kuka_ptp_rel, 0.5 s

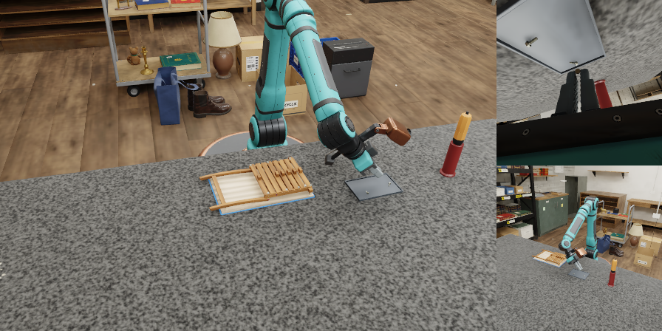R joints 17 4 117 49 65 -103, 673 -22 54, 23 64 -73, -89 44 10, 6. Base. Camera 1378 -928 855, -69 43 -58, 53 85 0

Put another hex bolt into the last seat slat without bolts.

PTP_REL {A1 -0.11, A2 1.59, A3 -6.95, A4 -25.67, A5 -5.29, A6 36.46}
GRIP(0.0)
